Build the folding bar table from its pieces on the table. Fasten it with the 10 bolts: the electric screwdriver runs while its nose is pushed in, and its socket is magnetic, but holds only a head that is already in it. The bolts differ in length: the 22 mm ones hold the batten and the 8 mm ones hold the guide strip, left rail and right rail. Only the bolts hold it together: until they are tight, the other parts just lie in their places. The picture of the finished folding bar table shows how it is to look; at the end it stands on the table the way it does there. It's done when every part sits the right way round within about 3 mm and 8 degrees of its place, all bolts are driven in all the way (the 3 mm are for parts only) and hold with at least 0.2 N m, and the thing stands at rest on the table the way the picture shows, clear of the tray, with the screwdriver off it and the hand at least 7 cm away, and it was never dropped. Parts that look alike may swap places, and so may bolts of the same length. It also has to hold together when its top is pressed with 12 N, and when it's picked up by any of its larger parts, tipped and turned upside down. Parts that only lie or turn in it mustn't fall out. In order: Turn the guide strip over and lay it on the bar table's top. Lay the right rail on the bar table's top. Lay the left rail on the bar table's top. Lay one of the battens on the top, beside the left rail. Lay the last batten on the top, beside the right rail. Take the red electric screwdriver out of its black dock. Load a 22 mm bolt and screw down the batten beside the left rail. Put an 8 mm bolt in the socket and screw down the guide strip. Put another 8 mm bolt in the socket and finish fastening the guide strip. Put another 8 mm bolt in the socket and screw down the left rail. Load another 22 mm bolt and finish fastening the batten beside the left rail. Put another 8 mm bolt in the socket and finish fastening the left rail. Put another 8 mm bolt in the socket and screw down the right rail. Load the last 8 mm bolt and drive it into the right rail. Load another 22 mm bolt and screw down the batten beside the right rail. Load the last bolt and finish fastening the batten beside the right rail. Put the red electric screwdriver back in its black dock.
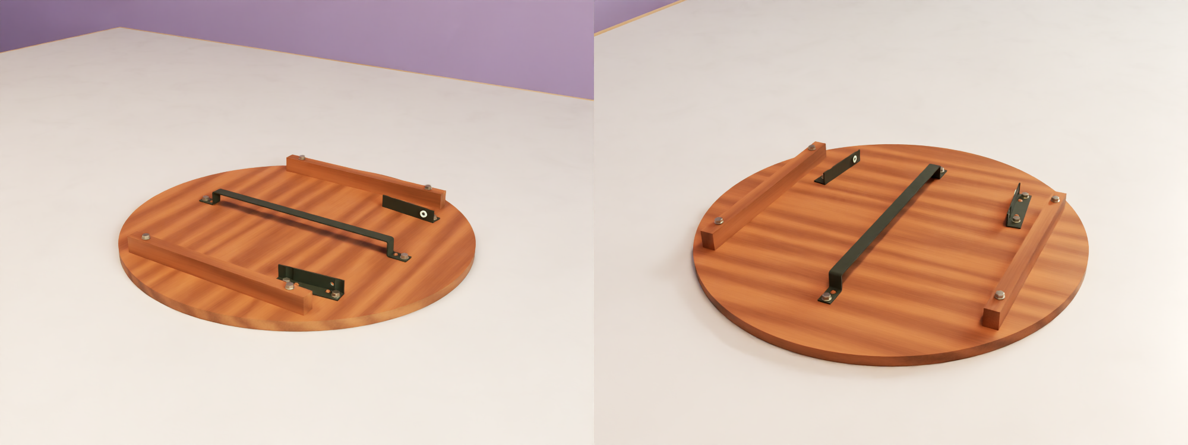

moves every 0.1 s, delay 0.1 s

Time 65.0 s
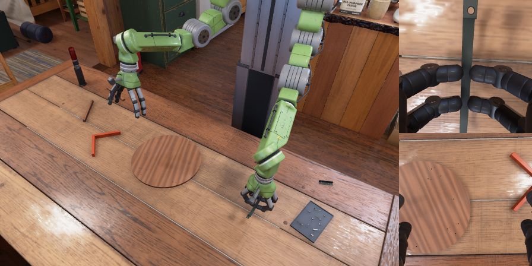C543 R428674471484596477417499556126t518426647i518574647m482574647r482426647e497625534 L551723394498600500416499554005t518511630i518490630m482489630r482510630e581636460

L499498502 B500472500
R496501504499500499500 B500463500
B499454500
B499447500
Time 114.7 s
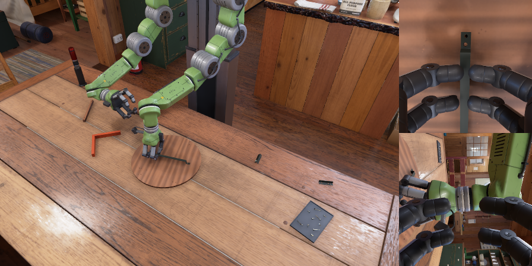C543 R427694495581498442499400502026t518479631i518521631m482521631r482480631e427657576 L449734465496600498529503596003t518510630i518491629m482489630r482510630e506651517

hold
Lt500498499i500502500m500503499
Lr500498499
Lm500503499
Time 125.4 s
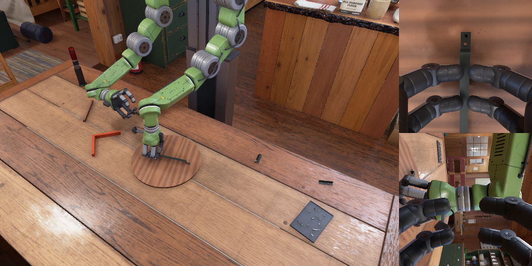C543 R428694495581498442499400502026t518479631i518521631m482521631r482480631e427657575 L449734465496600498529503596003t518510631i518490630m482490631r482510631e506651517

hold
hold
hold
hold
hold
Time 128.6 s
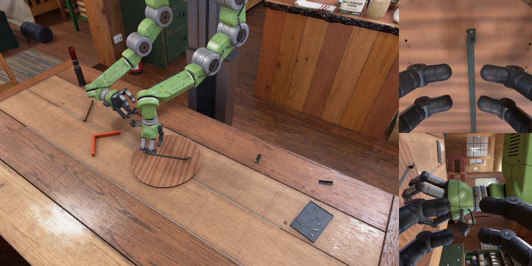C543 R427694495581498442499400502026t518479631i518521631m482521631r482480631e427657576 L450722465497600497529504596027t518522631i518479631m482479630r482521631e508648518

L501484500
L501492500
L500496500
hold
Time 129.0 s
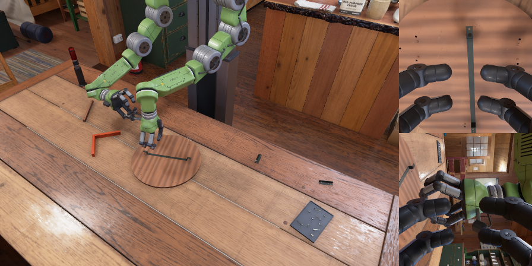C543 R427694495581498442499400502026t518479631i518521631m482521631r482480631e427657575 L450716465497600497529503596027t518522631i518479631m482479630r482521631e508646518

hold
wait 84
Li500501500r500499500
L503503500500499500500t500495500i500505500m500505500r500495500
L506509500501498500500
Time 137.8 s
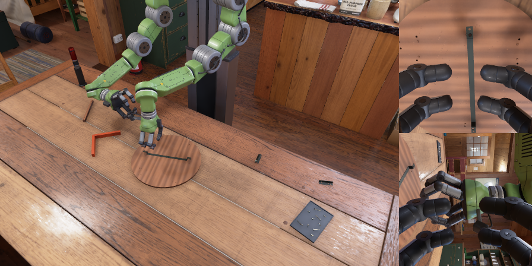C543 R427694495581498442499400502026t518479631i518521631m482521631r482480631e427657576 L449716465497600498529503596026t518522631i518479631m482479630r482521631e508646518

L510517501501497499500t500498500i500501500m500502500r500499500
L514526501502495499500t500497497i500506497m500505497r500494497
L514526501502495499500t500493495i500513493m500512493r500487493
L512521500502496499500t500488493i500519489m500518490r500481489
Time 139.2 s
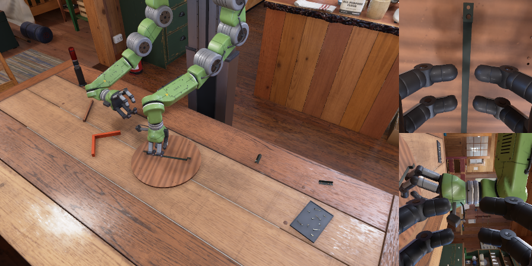C543 R427694495581498442499400502026t518479631i518521631m482521631r482480631e427657576 L456729465499600501521499598015t518516630i518484630m482484630r482516631e509649518

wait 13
L501500501
L502502500
L504506500
L505510499
L505512499
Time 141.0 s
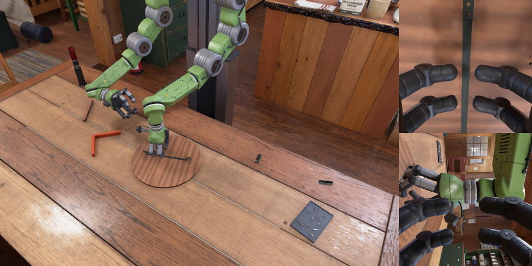C543 R427694495581498442499400502026t518479631i518521631m482521631r482480631e427657576 L457731465499600501521499598016t518516630i518484630m482484630r482516631e510650518

L505512499
L504511500
L502508501500499501500
L501506502
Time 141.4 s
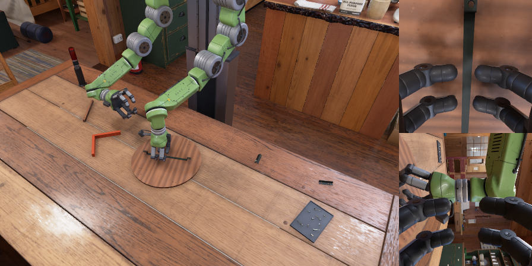C543 R427694495581499442499400502026t518479631i518521631m482521631r482480631e427657576 L458736465499600501520499598016t518516630i518484630m482484630r482516631e510651517

L500504501
hold
hold
hold
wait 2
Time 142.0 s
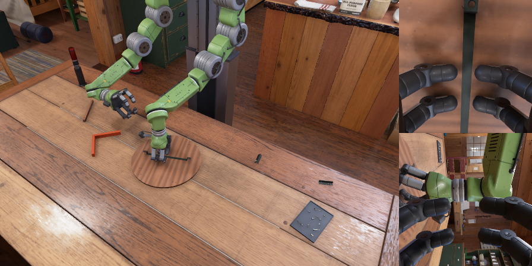C543 R427694495581498442499400502026t518479631i518521631m482521631r482480631e427657576 L458737465498600501520499598016t518516630i518484630m482484630r482516630e510652517

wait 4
L501501501
hold
L501501501
L501502501
hold
Lt500498500i500501500m500501500r500499500
Lt500495500i500505500m500504500r500495500
L501502501t500495500
Lm500504501
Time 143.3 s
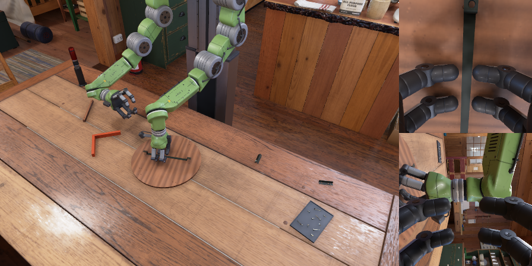C543 R428694495581498442499400502026t518479631i518521631m482521631r482480631e427657575 L458737465498600501520499598010t518513630i518487630m482486630r482514630e510652517

L501503501t500501500i500501500m500500501r500500501
Lt500499499i500503499m500503499r500497499
L502502501i500503499m500503499
Li500503499r500497499
Li500503499r500497499
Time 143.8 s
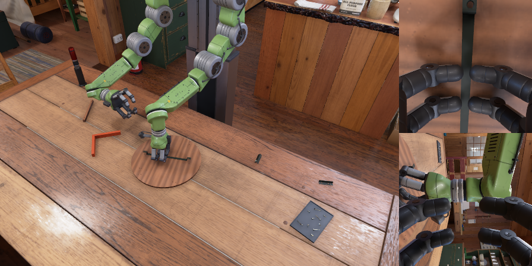C543 R428694495581498442499400502026t518479631i518521631m482521631r482480631e427657575 L458737465498600501520499598005t518511630i518490630m482489629r482511629e509652517

hold
hold
Le498496499
hold
hold
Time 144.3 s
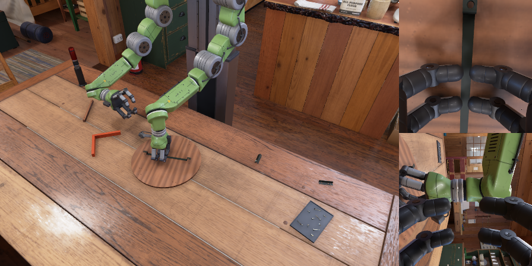C543 R427694495581498442499400502026t518479631i518521631m482521631r482480631e427656575 L458737465498600501520499598005t518511630i518490630m482489629r482511629e509651517

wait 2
L501501501
L501500501
L502497501t500498499
L502494501500501500500
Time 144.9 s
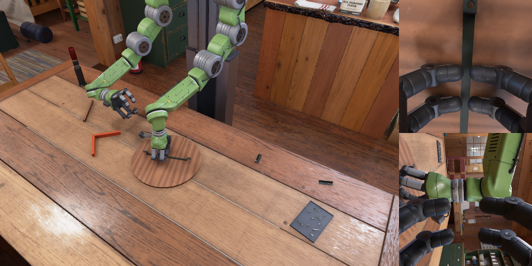C543 R427694495581498442499400502026t518479631i518521631m482521631r482480631e427656575 L458737465498600501520499598005t518511630i518490630m482489629r482511630e509651517

L501488501
L501482501
L501477501
L501474500
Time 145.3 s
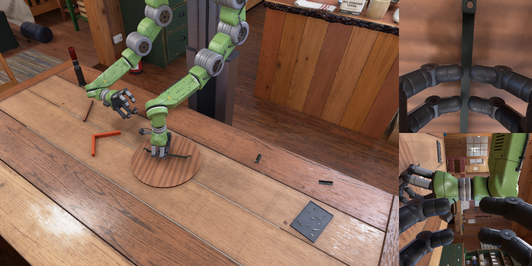C543 R427694495581498442499400502026t518479631i518521631m482521631r482480631e427656575 L458732465498600501521499598005t518511630i518490630m482489630r482510630e510650518

L501474500500500499500
L501477500
L500483500
L501489501
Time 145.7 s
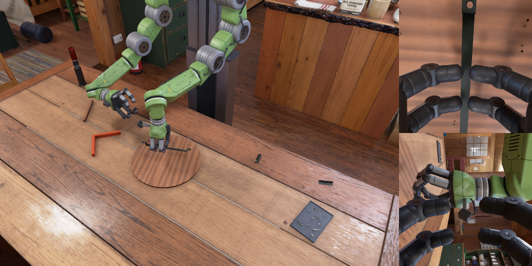C543 R427694495581498442499400502026t518479631i518521631m482521631r482480631e427656575 L458722465499600501521499598005t518511630i518490630m482489630r482510630e512646519

hold
L501498501t500499500
hold
hold
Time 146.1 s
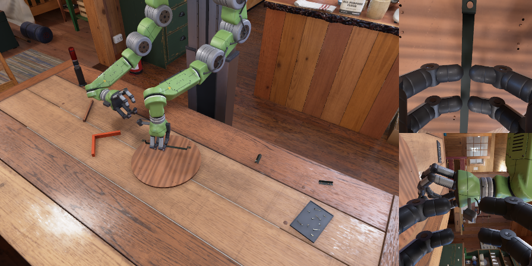C543 R427694495581498442499400502026t518479631i518521631m482521631r482480631e427656575 L458720465499600501521499598005t518511630i518490630m482489630r482510630e512646519

hold
Lt500499499
Lm500502499
hold
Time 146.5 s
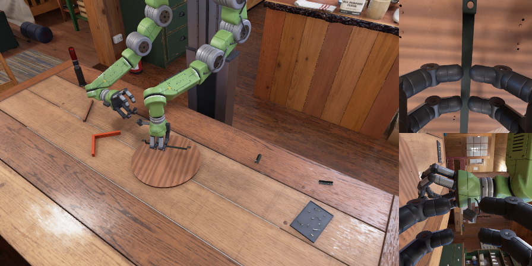C543 R427694495581498442499400502026t518479631i518521631m482521631r482480631e427656575 L458720465499600501521499598005t518511630i518490630m482489630r482510630e512646519

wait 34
Lt500499500
hold
hold
Li500503498
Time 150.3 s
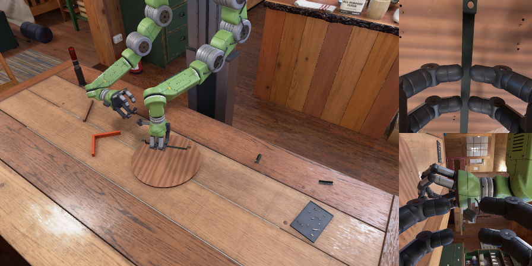C543 R427694495581498442499400502026t518479631i518521631m482521631r482480631e427656575 L458720465499600501521499598005t518511630i518490630m482490630r482510630e512646519

hold
hold
hold
Lt500499499
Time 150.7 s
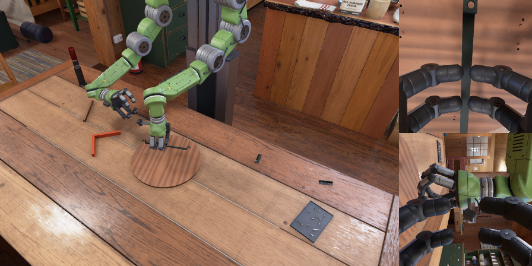C543 R427694495581498442499400502026t518479631i518521631m482521631r482480631e427656575 L458720465499600501521499598005t518511630i518490630m482490630r482511630e512646519

hold
hold
Rt500503500i500498500m500498500r500502500
Rt500506500i500495500m500495500r500505500 L498498501500498500500
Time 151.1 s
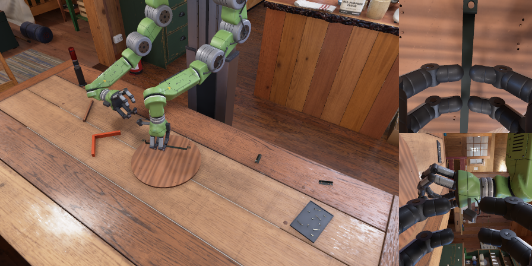C543 R427694495581498442499400502026t518479631i518521631m482521631r482480631e427656575 L458720465499600501521499598005t518511630i518490630m482490630r482511630e512646519

R501500501i500495500m500495500r500505500 L496496501500495500500
Rt500500499i500499499m500499499r500502499 L491492502500490500500
R501501500t500502498i500495497m500495497r500505497 L486489504500485500500
R501501500t500505497i500491495m500491495r500509495 L480485506500480500500
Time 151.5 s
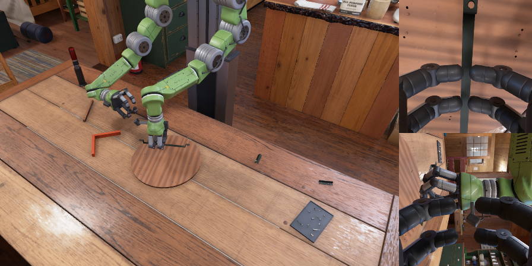C543 R428694495581498442499400502017t518484630i518517630m482516630r482485630e427656575 L455718466499600501507499600005t518511630i518490630m482490630r482511630e509644518

R502502500t500508496i500488494m500488494r500512494 L476482506500475500500
R502502500i500491496m500491496 L473479506500472501500
R502502499500500501500t500496503i500506504m500506504r500493504 L472478507500471501500
R502502499 L471478507500470500500
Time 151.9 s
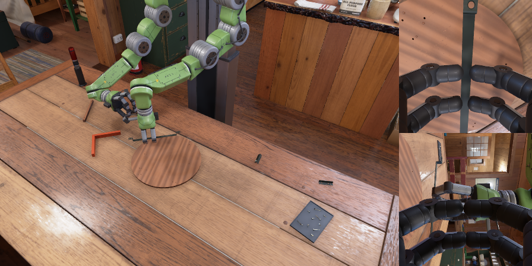C543 R428695495581499442499400502000t518491626i518506625m482507625r482494626e427656575 L445711468499600501475499597005t518511630i518490630m482490630r482511630e505640517

R502502500i500508505 L471478507500470500500
R502502500r500497502 L472478507500471500500
R502501500 L473479507500472500500
R502501500500499501500 L477482506500475500500
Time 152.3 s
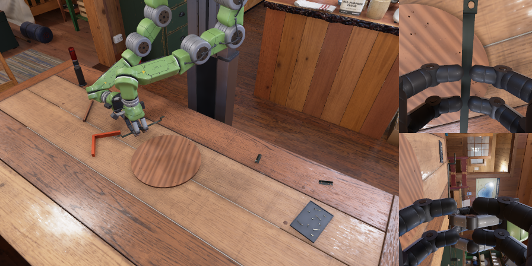C543 R428696494581499442500400502014t518485630i518515630m482514630r482485631e427656575 L433702471499600500437499578005t518511630i518490630m482490630r482511630e497633514

L481484505500479501500e485492497
L487488503499485501500
R502501501 L492492502500491500500e492501498
L497496501500495500500
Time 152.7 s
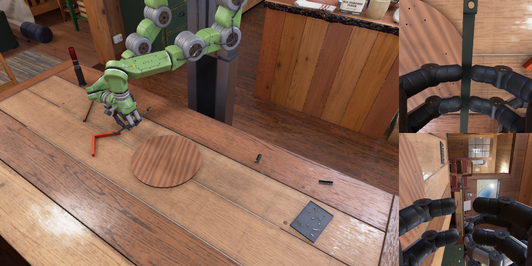C543 R429697494582500443501400502014t518484631i518515631m482515630r482485631e427657575 L425696472499600499418500558005t518511630i518490630m482490630r482511630e490629513

hold
L501499501
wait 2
Li500503499
hold
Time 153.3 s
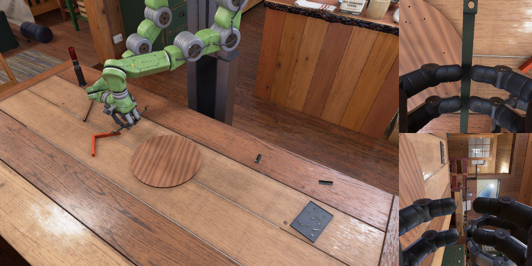C543 R429697494582500443501400502014t518484631i518515631m482515630r482485631e427658575 L424696472499600499417500556005t518511630i518490630m482490630r482511630e490629513

hold
hold
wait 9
R502499500
R505499498
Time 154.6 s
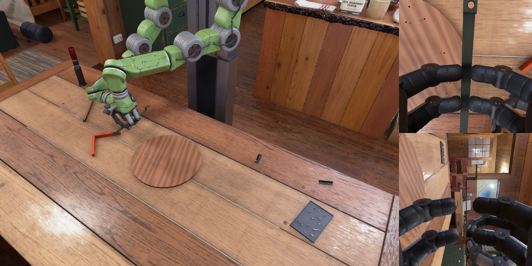C543 R429697494582500443501400502014t518484631i518515631m482515630r482485631e427658575 L424696472499600499417500556004t518511630i518490630m482490630r482511630e490630513

R509499495501500500500
R512499493501500499500
R515498491
R516498491
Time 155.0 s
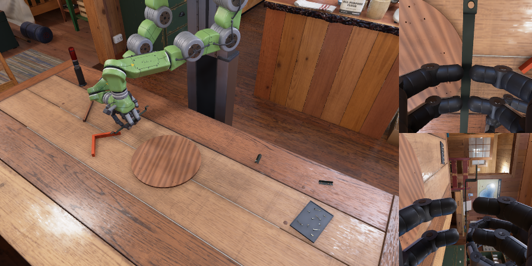C543 R431697492582500443500400501014t518484631i518515631m482515630r482485631e428658575 L424696472499600499417500556004t518511630i518490630m482490630r482511630e490629513

R515498492
R511499493500500500500
R508499496
R505500498
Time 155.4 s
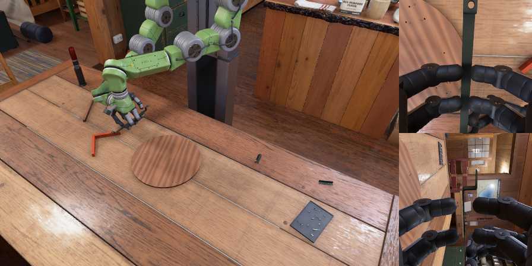C543 R437696489582499443500400501014t518484631i518515631m482515630r482485631e431658574 L424696472499600499417500556004t518511630i518490630m482490630r482511630e490629513

R504500499
hold
hold
hold
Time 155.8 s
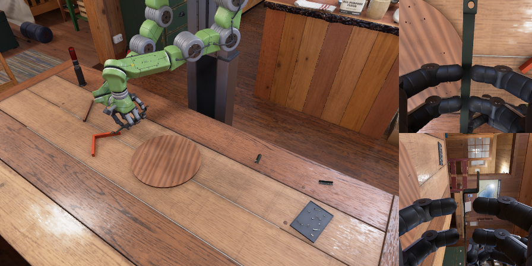C543 R438696488582499443500400501014t518484631i518515631m482515630r482485631e431659574 L424696472499600499417500556004t518511630i518490630m482490630r482511630e490629513

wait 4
Rt500503500i500498500m500499501r500502500
Rt500506500i500495500m500496501r500505500
Rt500506500m500495500r500505500
Rt500504500i500495500m500495500r500505500
Rt500503500i500495500m500495500r500505500
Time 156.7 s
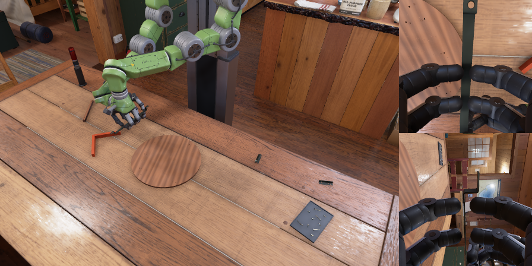C543 R438696488582499443500400501006t518490631i518511631m482512631r482489631e431659574 L424696472499600499417500556004t518511630i518490630m482490630r482511630e490629513

Rt500503500i500495500m500495500r500505500
Rt500504500i500495500m500495500r500505500
Rt500500499i500499499m500499499r500502499
Rt500501498i500496497m500496497r500504497
